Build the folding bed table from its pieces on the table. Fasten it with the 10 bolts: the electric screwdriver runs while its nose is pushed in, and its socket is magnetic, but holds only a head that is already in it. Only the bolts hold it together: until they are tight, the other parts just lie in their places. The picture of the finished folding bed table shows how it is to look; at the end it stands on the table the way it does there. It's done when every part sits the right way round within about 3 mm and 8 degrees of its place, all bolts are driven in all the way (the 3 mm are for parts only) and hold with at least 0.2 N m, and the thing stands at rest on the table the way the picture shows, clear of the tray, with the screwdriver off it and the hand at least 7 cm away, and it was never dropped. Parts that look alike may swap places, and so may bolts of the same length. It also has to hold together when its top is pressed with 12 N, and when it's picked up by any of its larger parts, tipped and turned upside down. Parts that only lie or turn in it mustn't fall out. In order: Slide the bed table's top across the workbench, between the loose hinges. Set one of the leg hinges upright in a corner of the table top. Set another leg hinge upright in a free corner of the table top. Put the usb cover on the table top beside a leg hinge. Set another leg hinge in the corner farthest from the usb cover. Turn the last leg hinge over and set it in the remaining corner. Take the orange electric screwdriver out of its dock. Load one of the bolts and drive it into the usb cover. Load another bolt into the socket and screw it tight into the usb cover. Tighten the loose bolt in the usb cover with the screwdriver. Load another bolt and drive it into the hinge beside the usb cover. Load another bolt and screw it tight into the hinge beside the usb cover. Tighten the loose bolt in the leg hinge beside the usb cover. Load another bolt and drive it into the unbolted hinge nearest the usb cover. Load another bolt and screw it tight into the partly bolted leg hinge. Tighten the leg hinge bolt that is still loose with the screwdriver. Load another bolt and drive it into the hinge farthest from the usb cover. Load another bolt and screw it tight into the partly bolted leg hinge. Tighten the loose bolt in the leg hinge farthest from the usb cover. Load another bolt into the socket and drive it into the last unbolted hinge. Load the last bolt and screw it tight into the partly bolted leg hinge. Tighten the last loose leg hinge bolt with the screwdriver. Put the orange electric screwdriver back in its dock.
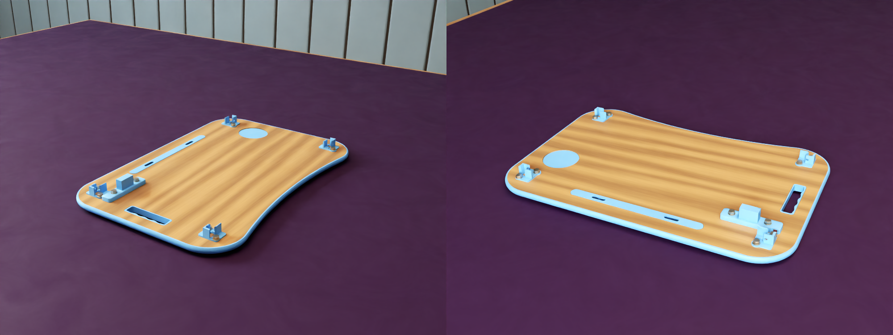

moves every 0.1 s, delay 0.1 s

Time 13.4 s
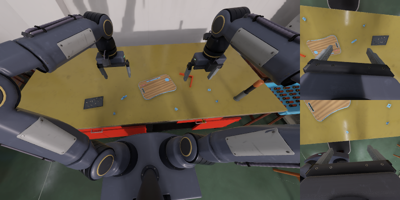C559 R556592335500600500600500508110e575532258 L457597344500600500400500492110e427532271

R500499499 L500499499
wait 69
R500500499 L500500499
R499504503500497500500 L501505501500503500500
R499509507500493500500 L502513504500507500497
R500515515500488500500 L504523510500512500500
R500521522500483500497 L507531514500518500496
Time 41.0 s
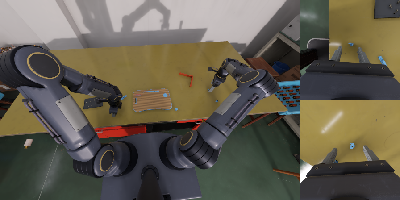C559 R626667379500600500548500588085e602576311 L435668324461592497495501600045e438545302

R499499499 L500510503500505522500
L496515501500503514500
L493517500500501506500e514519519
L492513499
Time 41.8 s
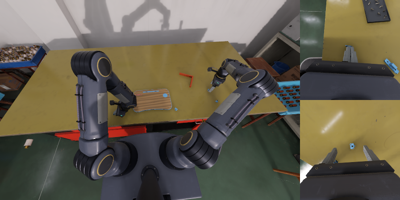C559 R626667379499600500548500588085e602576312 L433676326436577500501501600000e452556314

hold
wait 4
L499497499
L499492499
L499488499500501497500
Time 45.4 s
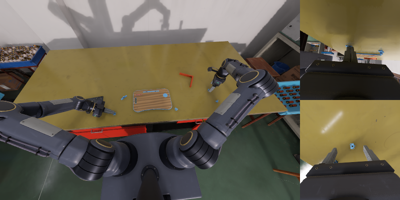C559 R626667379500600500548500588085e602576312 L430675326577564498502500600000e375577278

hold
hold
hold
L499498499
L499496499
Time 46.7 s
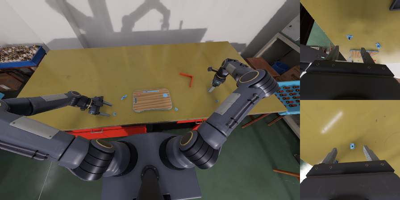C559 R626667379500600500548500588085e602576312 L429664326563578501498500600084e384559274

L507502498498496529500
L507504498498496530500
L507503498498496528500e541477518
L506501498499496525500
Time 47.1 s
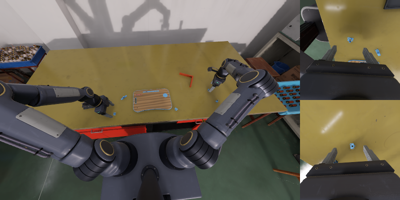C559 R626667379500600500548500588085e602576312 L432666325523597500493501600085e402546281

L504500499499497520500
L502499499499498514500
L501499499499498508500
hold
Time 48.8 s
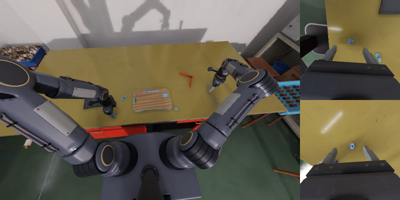C559 R626667379500600500548500588085e602576312 L433666325500600500489500599085e414542286

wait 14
L498501500500501500461
L496507500500507500500
L494514500500512500500
L493521500500514500500
L493524500500514500500
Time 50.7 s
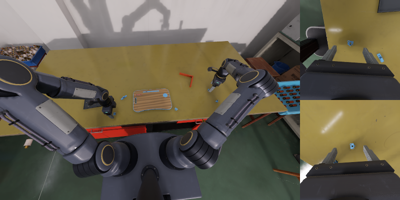C559 R626667379499600500548500588085e602576312 L432670325500600499501501600081e413545291

L495518500500508500500
L498511500
hold
hold
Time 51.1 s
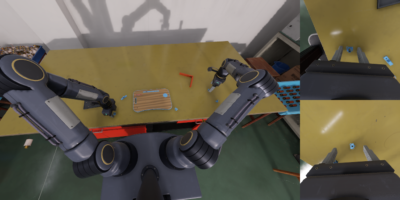C559 R626667379500600500548500588085e602576312 L430678325500600499511501599046e412549296

hold
L500500499500500500461
hold
hold
hold
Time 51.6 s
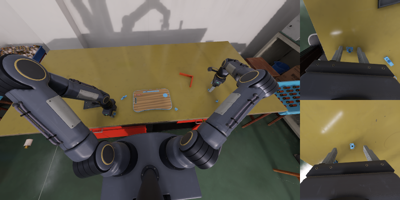C559 R626667379500600500548500588085e602576312 L430678325500600499511501599036e412549296

hold
hold
hold
hold
L499499499501500500497
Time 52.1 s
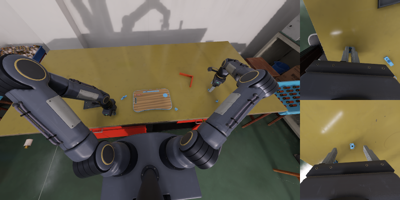C559 R626667379499600500548500588085e602576312 L430678325500600499511501599008e412549296

hold
hold
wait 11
L500499499
L500495500
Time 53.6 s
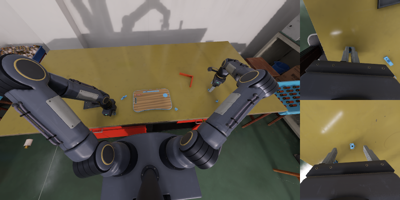C559 R626667379500600500548500588085e602576312 L430677325500600500511500599007e413549295

L500490500
L500485500500499499500
L501481500499497499500
L503480503500492500500
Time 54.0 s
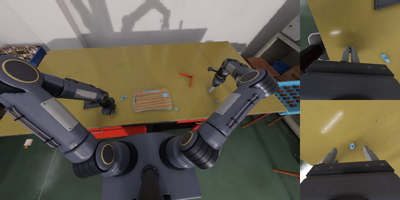C559 R626667379500600500548500588085e602576312 L431671326501600499509501600007e412546290

L506482507500486500500
L509487510500478500500
L511493511500473500500
L513497512500469500500
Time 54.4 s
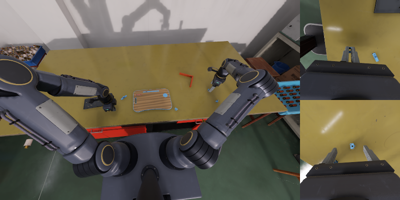C559 R626667379500600500548500588085e602576312 L435666330500600499478501598007e415543289

L514499513500467500500
L515500514500466500500
L514500514500467500500
L514499514500466500500
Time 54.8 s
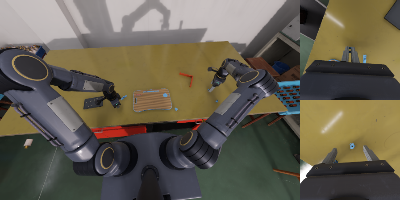C559 R626667379500600500548500588085e602576312 L441666336500600499434501575007e423543294

L514499514501466500500
L514500513501466500500
L515500513500466500500
L514499514500467500500
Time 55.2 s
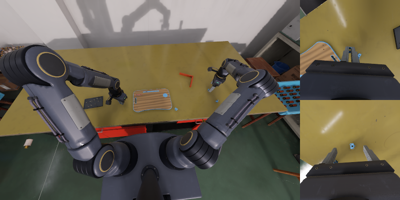C559 R626667379500600500548500588085e602576311 L448665343500600500405500531007e431544299

L514500514500467499500
L515500514501466499500
L514499514501467500500
L514499514500466500500
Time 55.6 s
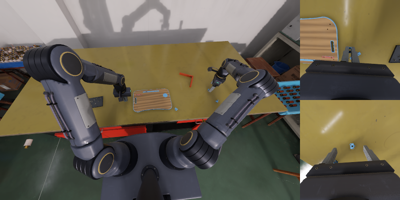C559 R626667379500600500548500588085e602576311 L454666349500600500402500481007e441545302

L514500514500466500500
L515500514500466500500
L515500514500467500500
L513501514501467500500
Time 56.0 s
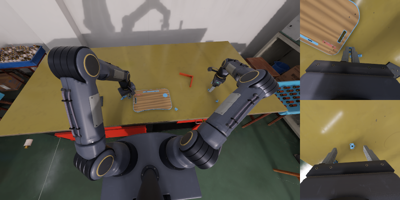C559 R626667379500600500548500588085e602576311 L461666356500600499424500435007e451548306

L513501514501466500500
L514500514500466499500
L514499514500467499500
L512498512501471500500
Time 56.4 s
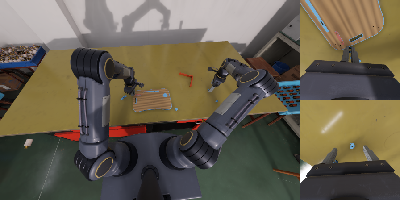C559 R626667379500600500548500588085e602576311 L467666362501600500466500406007e460551308

L511498510501476500500
L507499506500483500500
L503500504500489500500
L501500501500495500500
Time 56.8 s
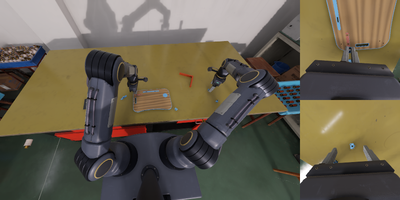C559 R626667379499600500548500588085e602576311 L470666366500600500494500400007e466554309

hold
hold
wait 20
L499500500
L499507506
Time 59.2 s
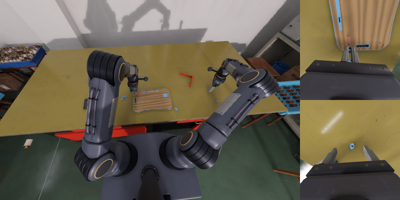C559 R626667379499600500548500588085e602576311 L470666366500600500495500400007e466554309

L498514512
L497518514
L497517512
L499512506
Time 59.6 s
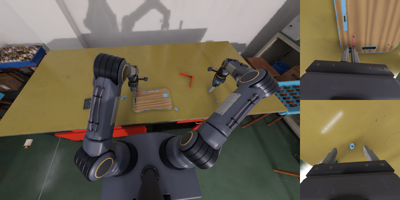C559 R626667379499600500548500588085e602576311 L470673372500600500495500400007e466561315

L500507501
hold
hold
hold
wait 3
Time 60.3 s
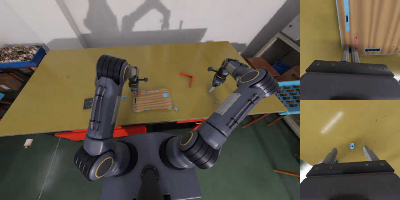C559 R626667379499600500548500588085e602576311 L470675372500600500495500400007e467562316

hold
L498500498
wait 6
L499500499500500500512
hold
hold
hold
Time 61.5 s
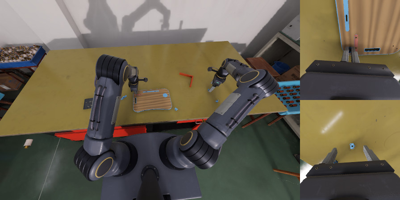C559 R626667379499600500548500588085e602576311 L470675372500600500495500400007e466562315

hold
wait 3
L499498499
L499496499
L499491499
